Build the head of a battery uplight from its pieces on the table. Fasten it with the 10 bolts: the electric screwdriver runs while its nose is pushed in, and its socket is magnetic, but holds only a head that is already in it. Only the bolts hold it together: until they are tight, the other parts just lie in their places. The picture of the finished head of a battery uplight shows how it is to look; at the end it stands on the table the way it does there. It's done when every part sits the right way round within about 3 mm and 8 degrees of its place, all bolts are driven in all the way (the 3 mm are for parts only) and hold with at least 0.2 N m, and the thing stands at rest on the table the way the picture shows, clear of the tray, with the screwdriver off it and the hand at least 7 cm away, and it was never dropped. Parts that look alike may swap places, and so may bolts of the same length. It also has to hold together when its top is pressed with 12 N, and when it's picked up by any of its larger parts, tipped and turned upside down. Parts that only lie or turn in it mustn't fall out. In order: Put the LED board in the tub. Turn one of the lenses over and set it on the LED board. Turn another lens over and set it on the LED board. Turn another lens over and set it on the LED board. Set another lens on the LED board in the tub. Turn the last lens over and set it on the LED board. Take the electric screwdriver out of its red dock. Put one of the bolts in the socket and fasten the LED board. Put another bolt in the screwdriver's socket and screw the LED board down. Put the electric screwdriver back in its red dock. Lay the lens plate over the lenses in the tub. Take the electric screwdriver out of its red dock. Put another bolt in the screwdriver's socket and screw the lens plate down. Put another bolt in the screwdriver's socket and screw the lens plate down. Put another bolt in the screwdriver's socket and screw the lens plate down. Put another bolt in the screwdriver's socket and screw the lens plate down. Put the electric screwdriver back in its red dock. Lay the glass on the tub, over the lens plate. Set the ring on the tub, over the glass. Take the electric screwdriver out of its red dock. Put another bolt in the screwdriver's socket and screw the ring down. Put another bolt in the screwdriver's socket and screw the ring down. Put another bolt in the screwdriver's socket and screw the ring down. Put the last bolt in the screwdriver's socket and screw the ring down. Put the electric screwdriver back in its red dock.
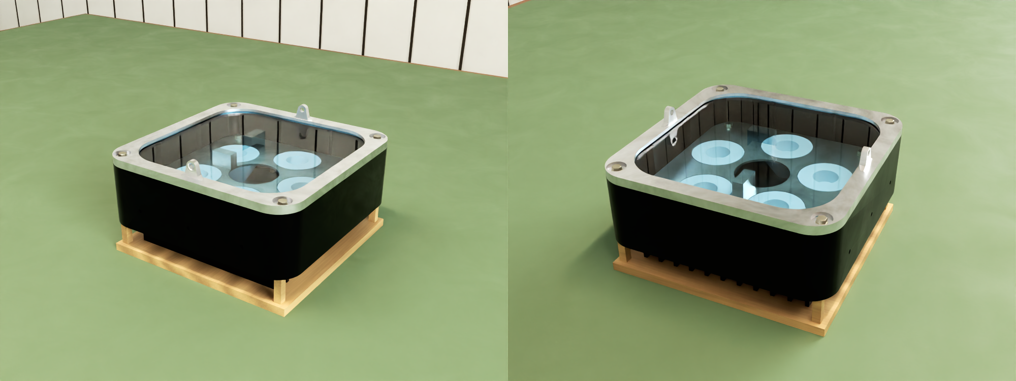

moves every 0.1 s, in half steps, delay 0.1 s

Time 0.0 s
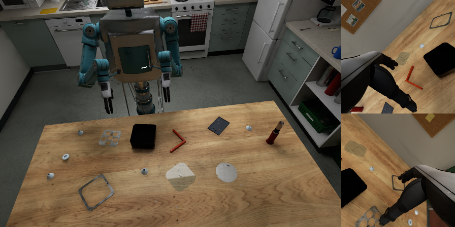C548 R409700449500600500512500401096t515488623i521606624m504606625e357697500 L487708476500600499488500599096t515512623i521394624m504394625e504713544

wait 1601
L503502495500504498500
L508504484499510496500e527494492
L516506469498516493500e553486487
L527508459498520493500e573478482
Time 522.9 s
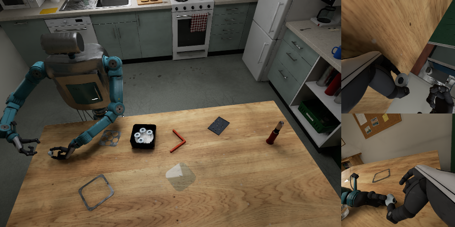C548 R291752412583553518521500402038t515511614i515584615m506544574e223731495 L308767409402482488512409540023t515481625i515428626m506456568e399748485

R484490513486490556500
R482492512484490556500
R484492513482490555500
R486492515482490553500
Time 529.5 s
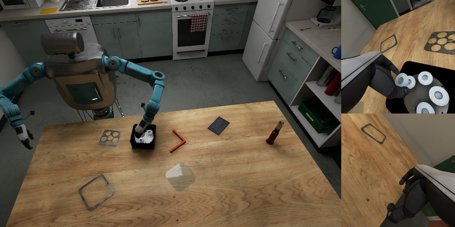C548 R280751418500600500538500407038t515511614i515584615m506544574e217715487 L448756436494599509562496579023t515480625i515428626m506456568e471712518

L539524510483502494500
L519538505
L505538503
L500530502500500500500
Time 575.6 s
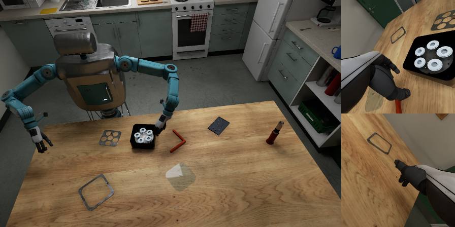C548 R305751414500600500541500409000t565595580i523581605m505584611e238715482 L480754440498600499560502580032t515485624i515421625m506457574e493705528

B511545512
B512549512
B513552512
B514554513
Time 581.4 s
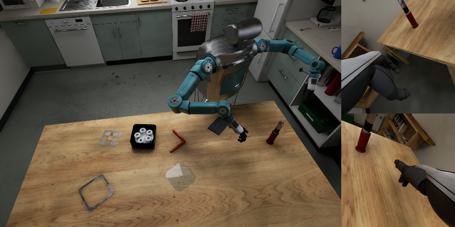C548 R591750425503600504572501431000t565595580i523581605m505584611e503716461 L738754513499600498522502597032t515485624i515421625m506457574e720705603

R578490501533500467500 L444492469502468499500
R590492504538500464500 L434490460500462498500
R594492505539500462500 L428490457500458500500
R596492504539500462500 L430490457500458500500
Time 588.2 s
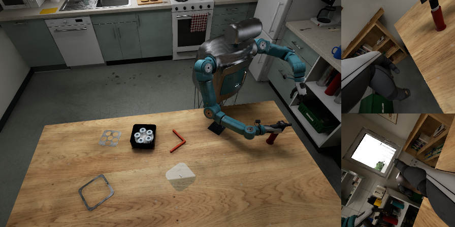C548 R667737447567472569574513434000t567594579i521541581m505542577e565752479 L713750499500600500472500596032t515485624i515421625m506457574e720715593

R503472503505500497500i500498495m500499495 L500500500
R501478502i501498495m500499495
R500486500i501498495m500500495
Ri501499495m500500495
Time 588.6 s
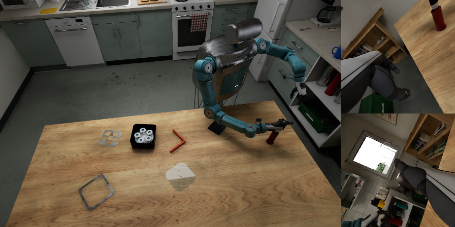C548 R667732447566469568574513434000t567594579i521539579m505539573e565752479 L713750499500600500472500596032t515485624i515421625m506457574e720715593

Ri500499495m500500495
Ri500499495m500500495
Ri500499495m500500495
Ri500499495m501500495
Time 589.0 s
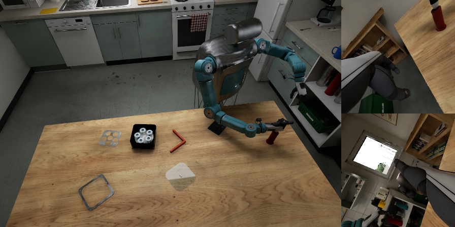C548 R667732447566468568574513434000t567595579i521537577m505538571e565752479 L713750499500600500472500596032t515485624i515421625m506457574e720715593

Ri501499495m501500495
R500498500i501499494m500500495
R500488500m500500494e490496489
R500472500i500499494e483492479
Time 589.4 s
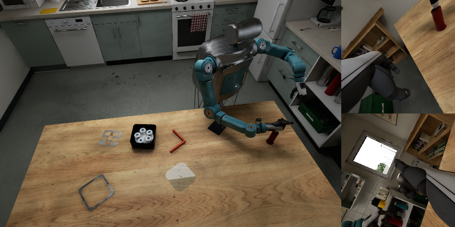C548 R667732447566468568574513434000t567595579i521536575m505536569e565752479 L713750499500600500472500596032t515485624i515421625m506457574e720715593

R500452502m500501494e479486470
R500438502m500501494
R500428500i501499494
R500424500m501501494
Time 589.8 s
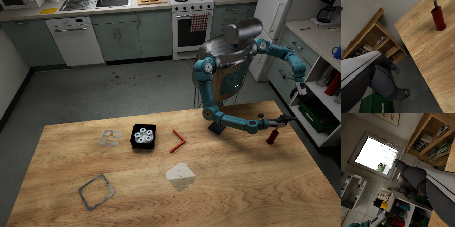C548 R667721447566468568574513434000t567595579i521534574m505535567e562749474 L713750499500600500472500596032t515485624i515421625m506457574e720715593

R500422498
R500428498i501500494
R500444498m500501494
R500464498i500500494
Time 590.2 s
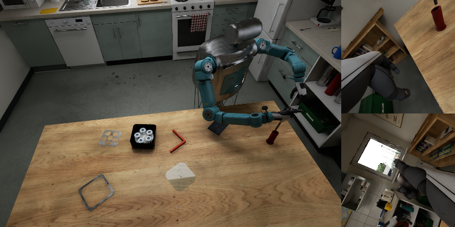C548 R667705447566468568574513434000t567595579i521533573m505534566e561744467 L713750499500600500472500596032t515485624i515421625m506457574e720715593

R500482498
Rm500501494
Ri501500494
hold
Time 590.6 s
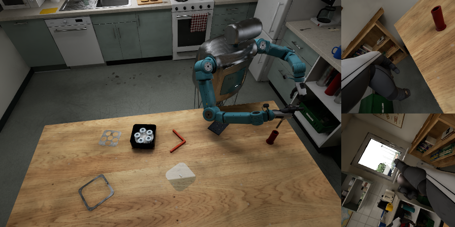C548 R668702447566468568574514434000t567595579i521533572m505533565e561742465 L713750499500600500472500596032t515485624i515421625m506457574e720715593

Ri501500494m501501494
hold
hold
Ri501500494m500502494
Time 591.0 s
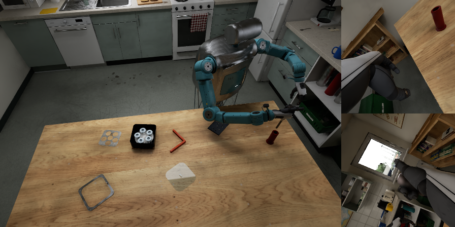C548 R668702447566468568574513434000t567595579i521532572m505533564e561742465 L713750499500600500472500596032t515485624i515421625m506457574e720715593

hold
hold
Ri500500494m500502494
hold
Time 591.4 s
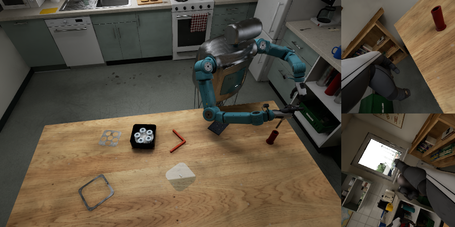C548 R668702447566468568574513434000t567595579i521532571m505533563e561742465 L713750499500600500472500596032t515485624i515421625m506457574e720715593

hold
Ri501500494
Rm501502494
hold
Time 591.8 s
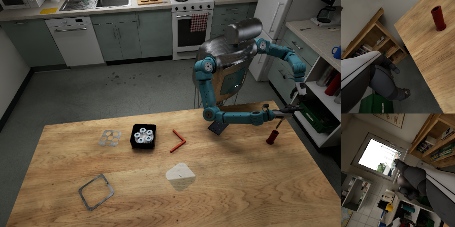C548 R668702447566468568574513434000t567595579i521531571m505532563e561742465 L713750499500600500472500596032t515485624i515421625m506457574e720715593

hold
Rm500502494
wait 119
Lt500505501i500494501
Lt500514501i500485501
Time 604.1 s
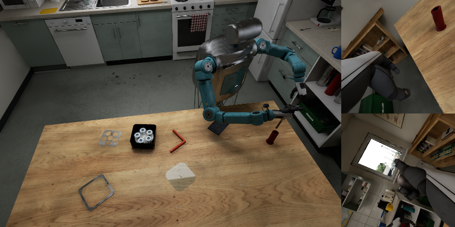C548 R668702447566468568574513434000t567595579i521531571m505532562e561742465 L713750499500600500472500596032t515486624i515421625m506457574e720715593

Lt500521500i500478499
Lt500521498i500481498
hold
hold
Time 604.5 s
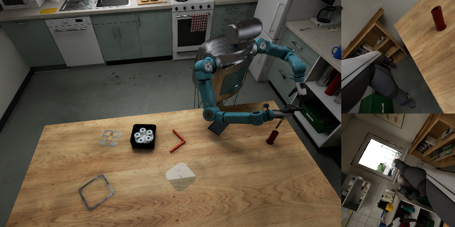C548 R668702447566468568574513434000t567595579i521531571m505532562e561742465 L713750499500600500472500596067t515509624i515397624m506457574e720715593

hold
hold
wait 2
B500498496
B500493487
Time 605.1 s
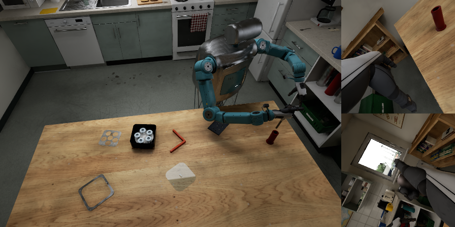C548 R668702447566468568574513434000t567595579i521531571m505532562e561742465 L713750499500600500472500596071t515512623i515395624m506457574e720715593

B500486477
L496498499500500500500 B499480466
B499475457
L498500500 B499471449
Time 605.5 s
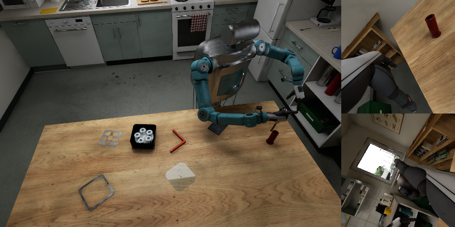C548 R655702439571468563569514429000t567595579i521531571m505532562e549742464 L703750488500600500479500598071t515512623i515395624m506457574e717715581

B498467441
B497463435
B497460430
B497459426
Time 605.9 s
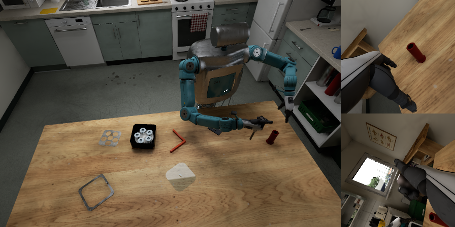C548 R618702423581468549556514418000t567595579i521531571m505532562e519742467 L674750462500600500497500600071t515512623i515395624m506457574e705715552

B497458424
B497457424
B497457424
B497458426
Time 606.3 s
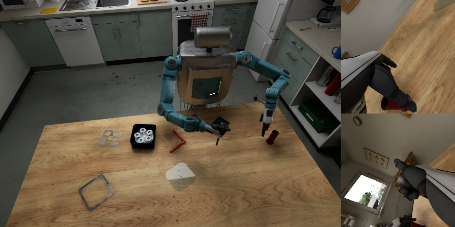C548 R566702412590468529535514407000t567595579i521531571m505532562e480742478 L631750437500600500520500598071t515512623i515395624m506457574e681715517

R501498502500500502500 B497460430
B498463435
Li500499500 B498467441
B499471449
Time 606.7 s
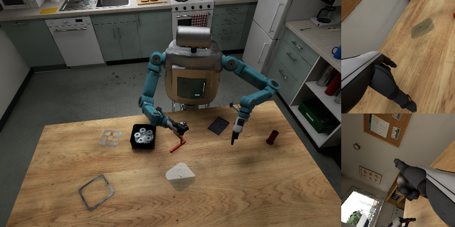C548 R517702413595469509513514402000t567595579i521531570m505532562e447742497 L585750424500600500541500591071t515512623i515395624m506457574e652715490

B499476457
B499481466
B500487476
B500493487
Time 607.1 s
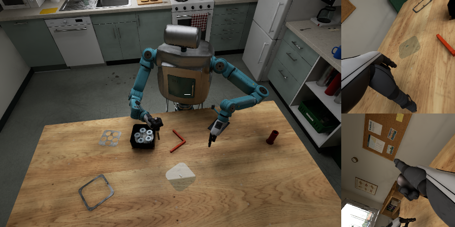C548 R486702420595469495500514401000t567595579i521531570m505532562e429742512 L555750421500600500554500584071t515512623i515395624m506457574e631715477

hold
hold
hold
hold
